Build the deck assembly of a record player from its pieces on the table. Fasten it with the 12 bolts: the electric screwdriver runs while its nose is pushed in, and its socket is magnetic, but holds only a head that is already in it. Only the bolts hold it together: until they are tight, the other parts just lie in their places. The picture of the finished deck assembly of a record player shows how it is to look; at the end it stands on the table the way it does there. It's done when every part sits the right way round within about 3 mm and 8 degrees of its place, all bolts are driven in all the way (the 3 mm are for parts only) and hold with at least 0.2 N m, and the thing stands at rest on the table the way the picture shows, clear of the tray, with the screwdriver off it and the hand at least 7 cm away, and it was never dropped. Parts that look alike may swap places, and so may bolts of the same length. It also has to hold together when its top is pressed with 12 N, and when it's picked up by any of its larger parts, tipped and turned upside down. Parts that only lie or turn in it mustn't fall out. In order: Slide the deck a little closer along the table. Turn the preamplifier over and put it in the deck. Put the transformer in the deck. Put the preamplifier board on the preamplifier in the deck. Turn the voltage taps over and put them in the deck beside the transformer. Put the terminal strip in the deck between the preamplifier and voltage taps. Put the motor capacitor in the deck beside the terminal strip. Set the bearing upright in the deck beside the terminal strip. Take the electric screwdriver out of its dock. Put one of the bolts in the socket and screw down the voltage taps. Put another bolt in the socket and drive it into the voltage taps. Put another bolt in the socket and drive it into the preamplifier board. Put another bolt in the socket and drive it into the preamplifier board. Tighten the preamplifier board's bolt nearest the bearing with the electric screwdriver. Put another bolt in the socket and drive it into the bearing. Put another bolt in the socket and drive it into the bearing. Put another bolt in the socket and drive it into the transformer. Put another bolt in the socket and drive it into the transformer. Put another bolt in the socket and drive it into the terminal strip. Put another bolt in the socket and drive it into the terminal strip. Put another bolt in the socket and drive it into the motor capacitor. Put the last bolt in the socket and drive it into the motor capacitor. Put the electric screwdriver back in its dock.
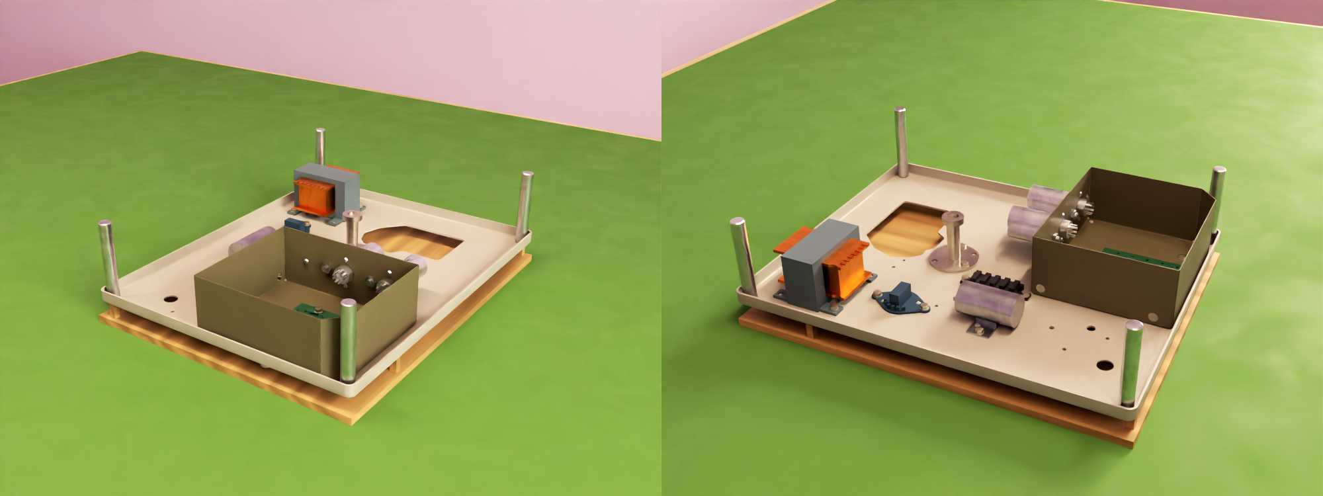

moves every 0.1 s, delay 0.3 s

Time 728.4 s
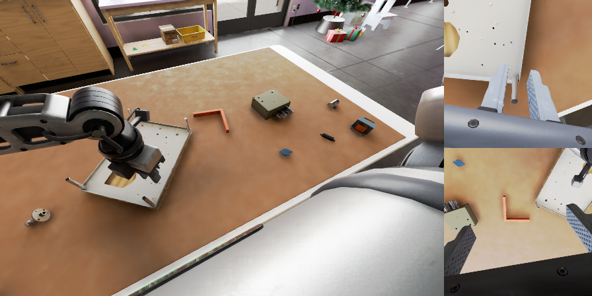C554 R499500323500600500409500458110e562479312 L458598295500600500596500472024e397529262 E475554

L501520500
L499514500
L499508500
L499504500500500500476
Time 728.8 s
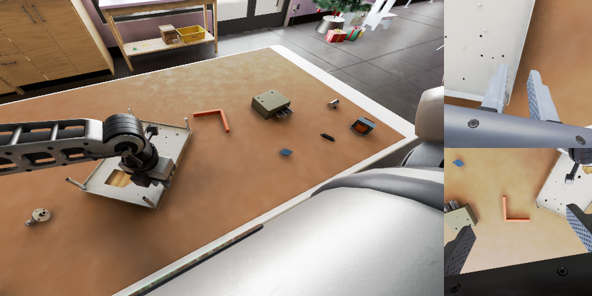C554 R499500323500600500409500458110e562479312 L460611295500600499597500476024e399535263 E475554

hold
hold
hold
hold
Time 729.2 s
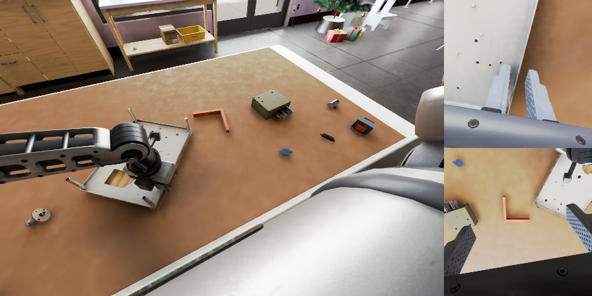C554 R499500323500600500409500458110e562479312 L459613295500600500597500476001e399537263 E475554

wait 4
L504499495
L509499488e501497502
L515499481
L518499477
L519499476
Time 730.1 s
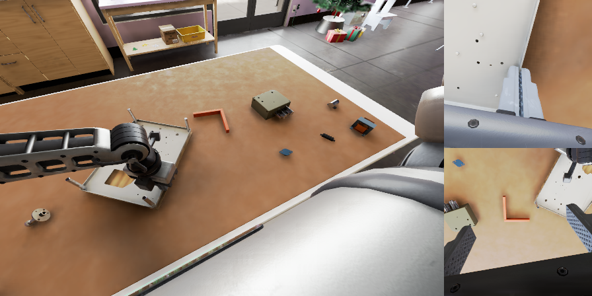C554 R499500323500600500409500458110e562479312 L460613294499600500597501477001e399536263 E475554

L519499476
L519499476
L519499477
L513499483
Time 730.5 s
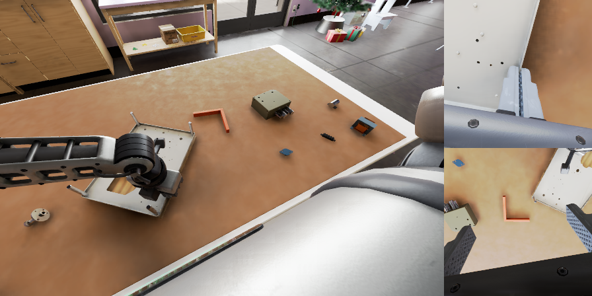C554 R499500323500600500409500458110e562479312 L465613287499600501597501477001e401537265 E475554

L505500492
L500499499499500499500
hold
hold
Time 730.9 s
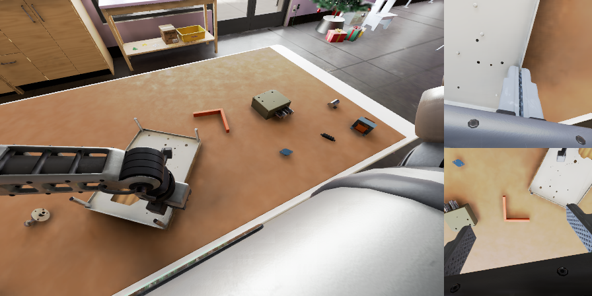C554 R499500323500600500409500458110e562479312 L470613281499600501597501477001e402538266 E475554

hold
hold
hold
hold
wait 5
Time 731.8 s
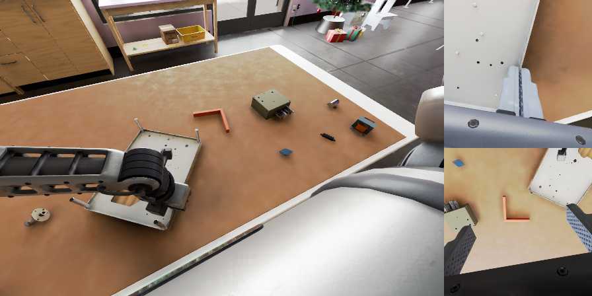C554 R499500323500600500409500458110e562479312 L470613281500600501597500477001e402538266 E475554

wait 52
L499499500499500500523
hold
L500500500
hold
R503503502500503500500e505498499 L501497499
R509512507500511500500e515496496 L501487499
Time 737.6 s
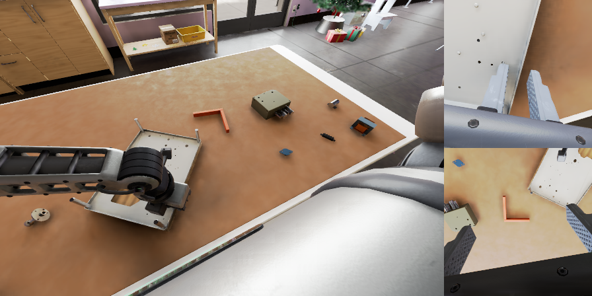C554 R499500323500600500409500458110e562479312 L470613281500600500597500477024e402538266 E475554

R516523512500520500500e524496492 L496479499
R523533517500528500500 L485477498
R527538520500532500500e532512499 L472479496
R528540523500533500500 L462481495
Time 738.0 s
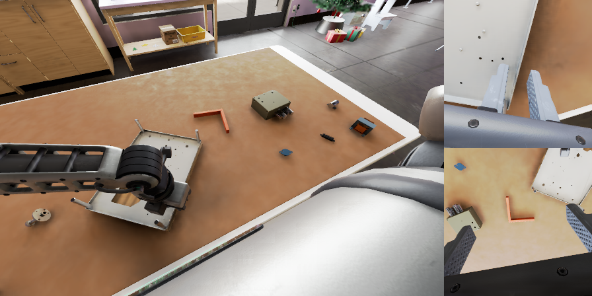C554 R503506326500600500404500473110e568478311 L469609281500600500597500477024e401536266 E475554

R528540523500534500500 L457482495
R529540523500534500500 L456482495
R529540523500534500500e525518499 L456482495
R529539522500534500500 L455482494
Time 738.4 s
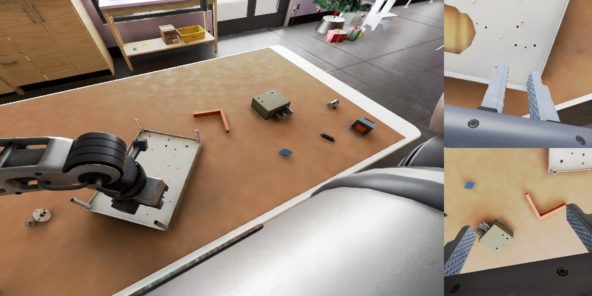C554 R516525336500600499404500527110e580485311 L452599279500600500597500477024e389529253 E475554

R529537522501534500500 L455482493
R529537523500534499500 L456482495e487490455
R528537524500534499500 L455483496
R528539523500534500500e516526502 L453483495
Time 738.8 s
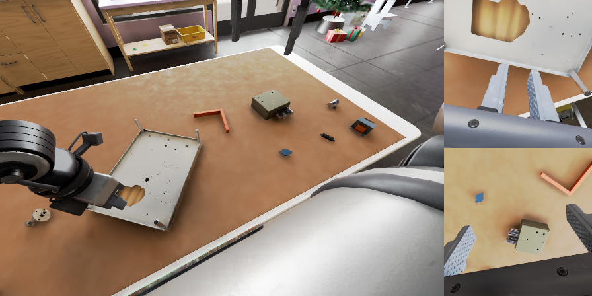C554 R527539344499600500425500566110e591493311 L436592276501600500597499477024e380524232 E475554

R528540521501533500500 L451483494
R529540520501533500500e515529501 L453483496
R528539520500534500500 L457486497
R529540521500534500500 L467489497
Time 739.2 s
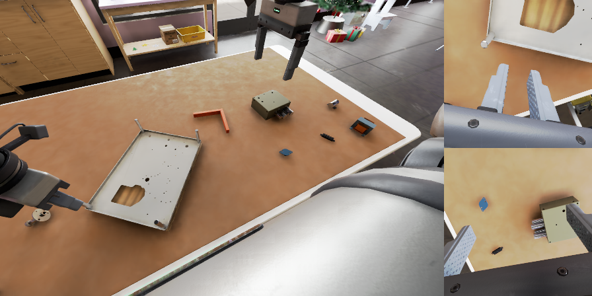C554 R539556354500600499466500594110e597503311 L416585274501600500597499477024e377522214 E475554

R529540521501534500500e508522499 L478492497
R529540521501534500500
R529540521500534500500 L497499500
R528539521500534500500 L500500500
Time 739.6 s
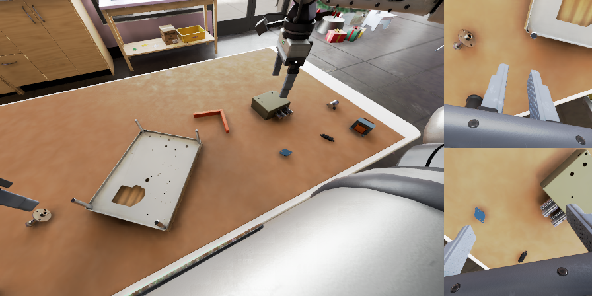C554 R552573362500600500516500599110e602513311 L401580273501600500597499476024e377523205 E475554

R528539521501533500500e498515504
R528539520501533499500 Le500499500
R526537518500531499500
R520529516500525500500
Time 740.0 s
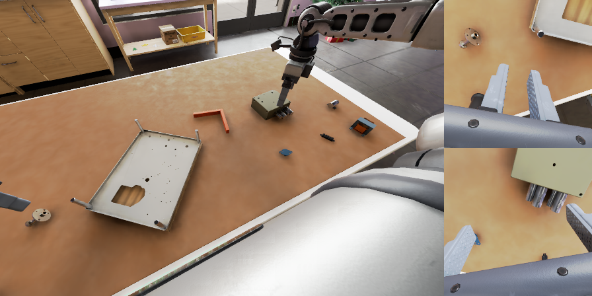C554 R564590371499600500562500579110e602519312 L401579273500600500597500477024e377522205 E475554

R513520512501517500500
R505508507501508500500
hold
hold
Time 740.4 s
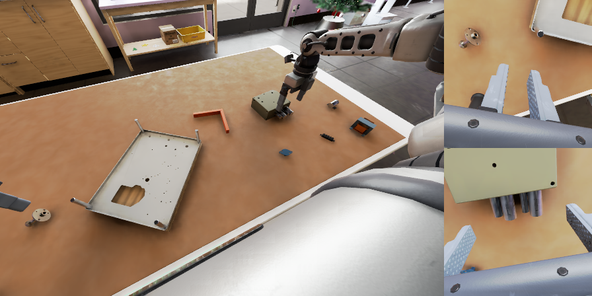C554 R573604378500600500587500549110e598523315 L401579273500600500597500477024e377522205 E475554

hold
R500500500
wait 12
R499502499500500500488
R496507497
R495512495500499499490
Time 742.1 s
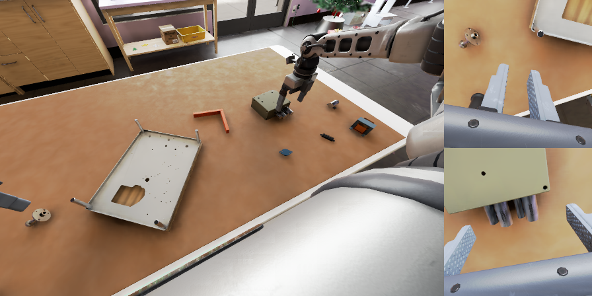C554 R573603378500600500587500549110e598523316 L401579273500600500597500477024e377522205 E475554

R496514497
R498515499
R499516500
R500517500500500500496
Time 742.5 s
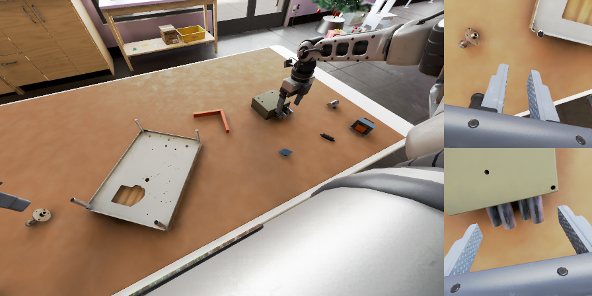C554 R571608377501600500587499550092e597524316 L401579273500600500597500477024e377522205 E475554

R500514500
R500511500
hold
hold
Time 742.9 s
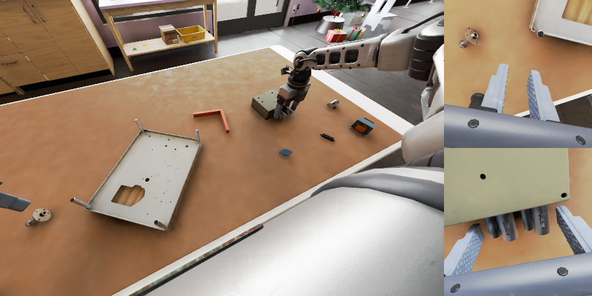C554 R571614377501600500587499550088e595527318 L401579273500600500597500477024e377522205 E475554

R500500501501500500473
hold
hold
R500500500500500500500
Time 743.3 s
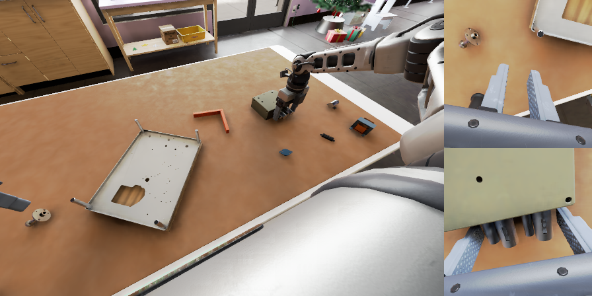C554 R571616377501600501587499550074e595528318 L401579273500600500597500477024e377522205 E475554

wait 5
R499495500
R499489500
R498485501
R498484500
R499488500
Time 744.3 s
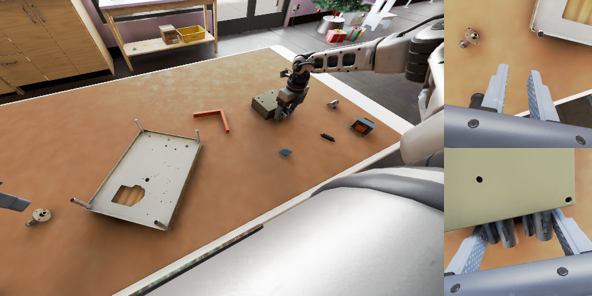C554 R571615377501600500587499550074e596527317 L401579273500600500597500477024e377522205 E475554

hold
hold
hold
hold
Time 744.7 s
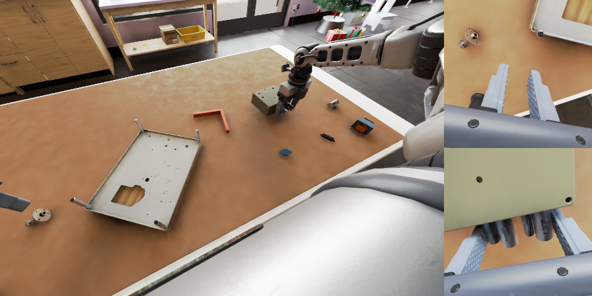C554 R571610377501600500587499550074e597525316 L401579273500600500597500477024e377522205 E475554

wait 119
R499498499501500501500 L501500501500500499505
R490491494502497506500 L509496505501498494500
R479483488504492511500 L519491510502496489500
R469477482505488516500 L528485515502494482500
R462475478506486520500 L534481519502493477505
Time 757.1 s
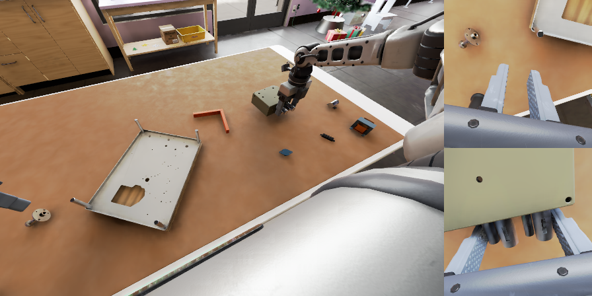C554 R570610376500600501586500550074e599525315 L401579273502600500597498477029e377522205 E475554

R456472477506486522500 L537477522503492474500
R454469477506485522500 L538476522504492473504
R454467475507484522500 L538474522503491473500
R456468473507485522500 L538473523503491473504e500500508
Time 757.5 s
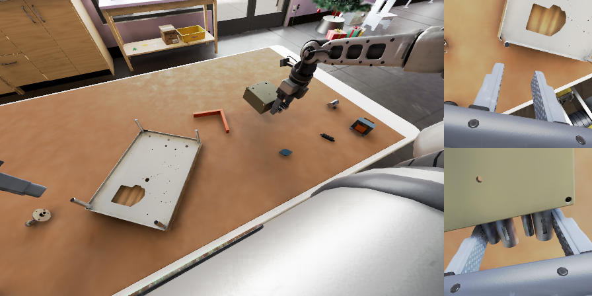C554 R554599367471595507572517567074e608525306 L416571281534594505594467487034e377522210 E475554

R457467472506485522500 L536472524503492473500
R456466472506484522500 L534472525504492473504
R455466472506484523500 L535474526503491473500
R455467471506485523500 L535475525503491474504
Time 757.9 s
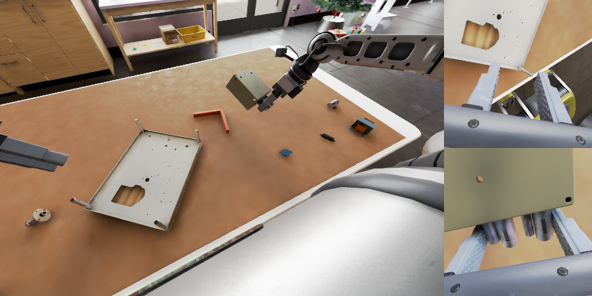C554 R537587358445583507551527582074e613527300 L430561290563577513578437495042e377522214 E475554

R456467472506485522500 L534474524504491474500
R457466473506485522500 L533474522504491473504
R457466474507484522500e490497513 L533473521503492473500
R457466474507484522500 L533472521503492474500
